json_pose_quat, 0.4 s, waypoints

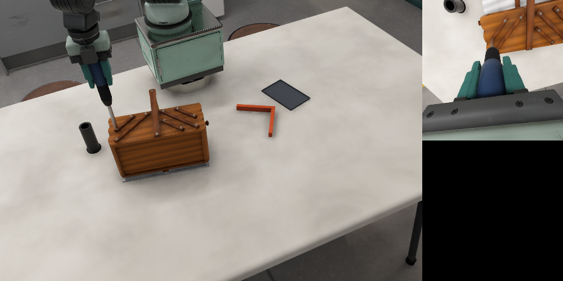R 348 -318 332, 1 0 -100, 22 98 0, 34. Camera 1240 -337 920, -67 22 -70, 39 92 -8
{"arm": {"position": [0.348, -0.318, 0.332], "rotation": [0.004, 0.111, 0.994, -0.001], "gripper": 0.034}}

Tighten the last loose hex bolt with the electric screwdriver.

{"arm": {"position": [0.356, -0.310, 0.344], "rotation": [0.006, 0.110, 0.994, -0.005], "gripper": 0.001}}
